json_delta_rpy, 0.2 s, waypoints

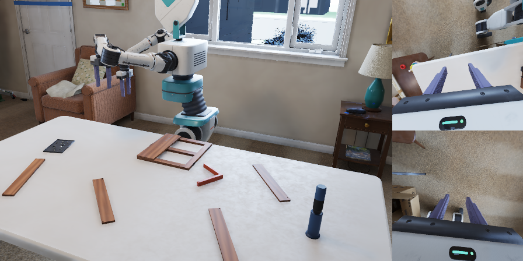R 524 -81 68, -1 0 -100, -3 -100 0, 53. L 399 311 233, 0 0 -100, -100 3 0, 68. Base. Camera -883 1910 767, 37 -85 -37, -91 -41 3

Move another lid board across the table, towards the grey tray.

{"right": {"position": {"x": -0.5, "y": 9.0, "z": 0.6}, "rotation": {"roll": 0.0, "pitch": -0.4, "yaw": 0.6}}, "left": {"position": {"x": -7.4, "y": 6.8, "z": 1.2}, "rotation": {"roll": 0.0, "pitch": -0.3, "yaw": 1.1}}, "base": {"forward": 5.7, "left": -0.1, "turn_left": -0.1}}
